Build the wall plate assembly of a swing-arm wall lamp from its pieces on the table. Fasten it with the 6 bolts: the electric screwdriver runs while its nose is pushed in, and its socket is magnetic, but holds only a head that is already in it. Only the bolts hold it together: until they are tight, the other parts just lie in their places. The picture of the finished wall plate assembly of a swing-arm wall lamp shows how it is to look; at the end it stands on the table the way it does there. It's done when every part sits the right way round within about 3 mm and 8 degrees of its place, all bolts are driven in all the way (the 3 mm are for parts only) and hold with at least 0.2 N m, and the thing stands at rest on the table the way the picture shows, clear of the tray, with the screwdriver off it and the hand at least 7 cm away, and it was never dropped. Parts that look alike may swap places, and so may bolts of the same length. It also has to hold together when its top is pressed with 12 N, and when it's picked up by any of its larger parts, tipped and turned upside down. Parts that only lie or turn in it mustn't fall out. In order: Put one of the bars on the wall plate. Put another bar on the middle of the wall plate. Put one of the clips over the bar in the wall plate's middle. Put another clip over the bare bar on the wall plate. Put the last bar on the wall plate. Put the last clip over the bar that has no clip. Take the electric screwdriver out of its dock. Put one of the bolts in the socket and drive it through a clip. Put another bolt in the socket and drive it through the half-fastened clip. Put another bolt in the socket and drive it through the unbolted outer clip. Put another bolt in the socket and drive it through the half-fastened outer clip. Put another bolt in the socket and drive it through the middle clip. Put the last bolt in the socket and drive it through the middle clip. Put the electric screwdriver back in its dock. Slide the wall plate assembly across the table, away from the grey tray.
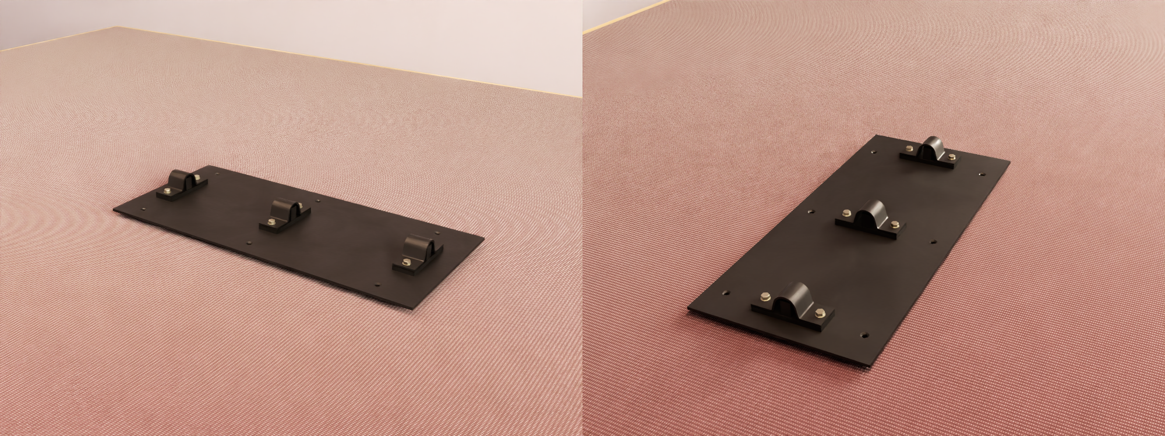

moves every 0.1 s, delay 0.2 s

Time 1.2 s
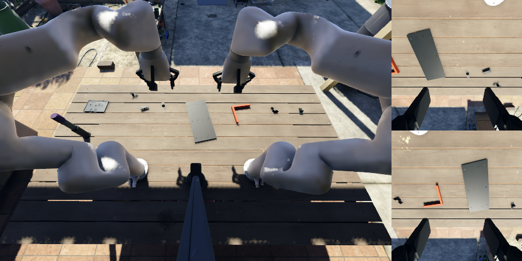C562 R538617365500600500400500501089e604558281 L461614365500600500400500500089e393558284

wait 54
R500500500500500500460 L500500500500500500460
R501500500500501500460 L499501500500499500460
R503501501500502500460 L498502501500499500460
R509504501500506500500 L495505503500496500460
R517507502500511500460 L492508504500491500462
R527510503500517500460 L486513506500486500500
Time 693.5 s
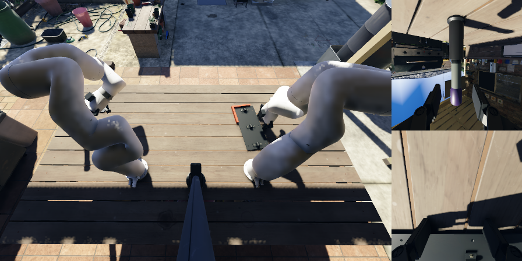C562 R608694367500600500514500401088e583555306 L343656357428526435567500426056e405564326

R502500500
R503500500500500500500
R505499500
R505497500
R504492501
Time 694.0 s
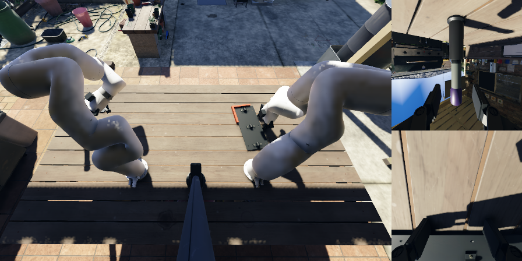C562 R608694367500600500514500401089e583556306 L343656357428526435567500426056e405564326

R503487501
R503483499500501501500
R501482497
R498483494
R496484492
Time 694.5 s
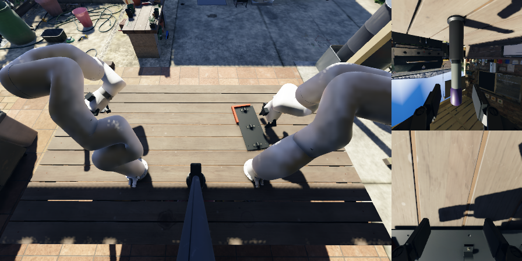C562 R610688367499600500513500401089e590554296 L343656357428526435567500426056e405564326

R498489494
R499494497
hold
R499500500
hold
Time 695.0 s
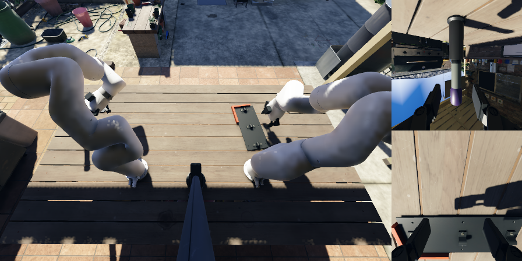C562 R609682364499600500513501401089e594555286 L343656357428526435567500426056e405564326

hold
hold
hold
R500500500500500499500
hold
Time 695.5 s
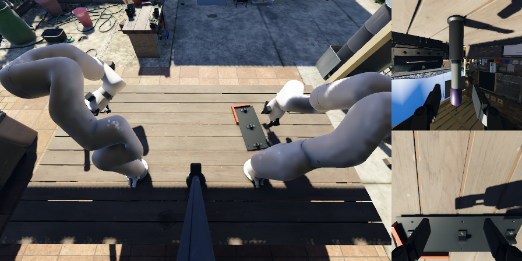C562 R609682364499600500513500401089e593555286 L343656357428526435567500426056e405564326

hold
hold
hold
hold
hold
